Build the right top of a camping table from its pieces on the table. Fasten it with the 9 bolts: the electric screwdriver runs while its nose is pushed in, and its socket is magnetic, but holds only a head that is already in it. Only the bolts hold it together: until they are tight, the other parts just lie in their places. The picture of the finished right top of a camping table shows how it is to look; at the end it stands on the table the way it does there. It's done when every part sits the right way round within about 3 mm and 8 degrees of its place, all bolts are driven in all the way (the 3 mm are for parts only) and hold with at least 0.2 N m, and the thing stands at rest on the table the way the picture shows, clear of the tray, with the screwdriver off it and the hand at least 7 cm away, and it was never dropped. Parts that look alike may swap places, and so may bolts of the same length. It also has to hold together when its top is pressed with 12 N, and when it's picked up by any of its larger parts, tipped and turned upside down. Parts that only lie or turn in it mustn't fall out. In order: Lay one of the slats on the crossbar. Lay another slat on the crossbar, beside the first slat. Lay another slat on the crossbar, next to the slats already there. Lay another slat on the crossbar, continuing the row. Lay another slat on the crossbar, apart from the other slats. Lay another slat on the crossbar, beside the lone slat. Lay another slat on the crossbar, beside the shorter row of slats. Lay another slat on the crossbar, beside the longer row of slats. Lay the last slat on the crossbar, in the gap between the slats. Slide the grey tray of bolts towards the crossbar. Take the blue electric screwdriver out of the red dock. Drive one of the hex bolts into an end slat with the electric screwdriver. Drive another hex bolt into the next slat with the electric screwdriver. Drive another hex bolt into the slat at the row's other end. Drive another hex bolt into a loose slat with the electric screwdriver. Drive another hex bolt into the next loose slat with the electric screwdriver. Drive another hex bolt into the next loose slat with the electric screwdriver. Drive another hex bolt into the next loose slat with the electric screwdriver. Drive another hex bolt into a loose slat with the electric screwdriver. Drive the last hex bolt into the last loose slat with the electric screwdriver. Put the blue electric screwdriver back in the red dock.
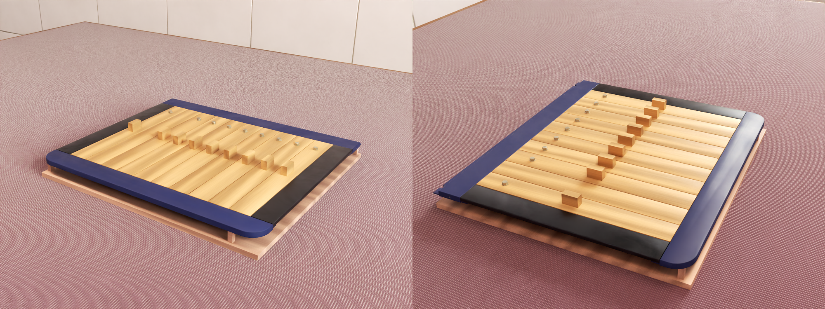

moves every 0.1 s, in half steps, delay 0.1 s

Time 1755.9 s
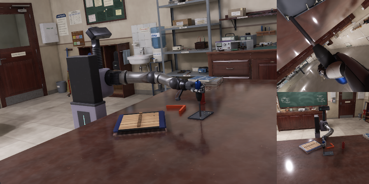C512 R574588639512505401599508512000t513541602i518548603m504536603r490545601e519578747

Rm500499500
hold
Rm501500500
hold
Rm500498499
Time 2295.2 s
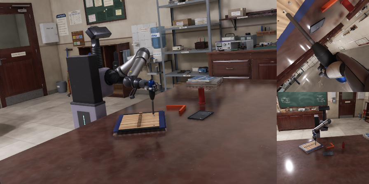C512 R513581652527512405596507528000t512549597i518540599m504531599r491539596e506538746

Ri500498500m500497499
R499500503
R499500503m500496497
Ri499500501
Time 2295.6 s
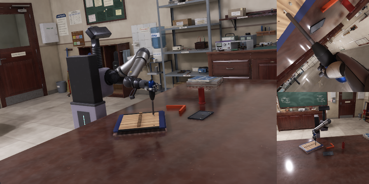C512 R513582652527512405596507528000t513549597i518540599m504531600r491539596e506538746

R498500501m501495496
hold
R498500501i499499501m500496498
Rm500498499
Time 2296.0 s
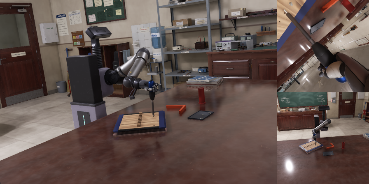C512 R512582652527512405596507528000t512549597i518540599m504531599r491539596e506538745

R499496503i500498500
Rm500496498
Ri499498501
Ri499499502
Rm501495497
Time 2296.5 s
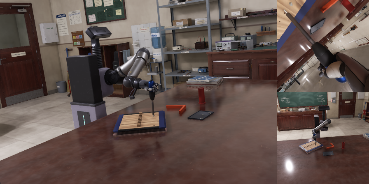C512 R512582652527512405596507528000t513549597i518540599m504531600r491539596e506538745

Ri499499501
Rm500496498
Rm500498499
Ri500498500
